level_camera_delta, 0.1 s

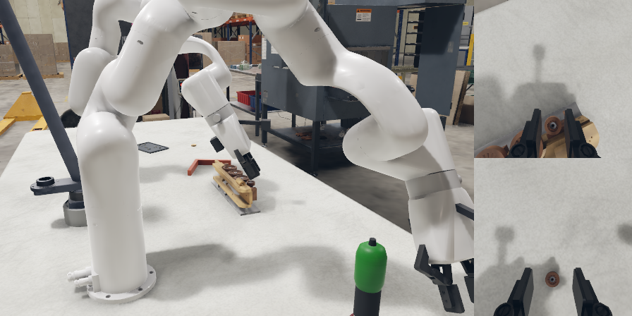R 333 365 511, 18 87 -47, -94 0 -35, 45. L 33 330 1011, 50 87 -4, -8 0 -100, 26. Camera 1201, 0 29 96, 100 1 0

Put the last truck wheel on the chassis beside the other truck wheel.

R500500500 L500494500500500500500
